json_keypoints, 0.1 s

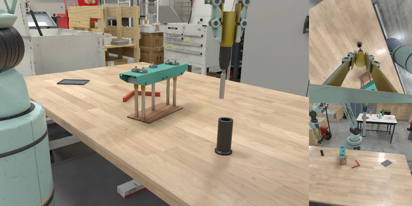R 197 -612 322, 1 1 -100, -43 90 1, 34. Base. Camera -576 -706 371, 90 33 -30, 35 -94 0
{"arm": {"points": [196.1, -613.4, 441.8, 208.8, -636.0, 321.6, 185.2, -587.3, 322.1]}, "base": [0.0, 0.0, 0.000]}

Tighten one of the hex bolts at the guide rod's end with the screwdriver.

{"arm": {"points": [197.9, -610.8, 443.3, 202.4, -619.5, 323.3, 193.7, -601.5, 323.4]}, "base": [20.9, 36.1, 0.000]}
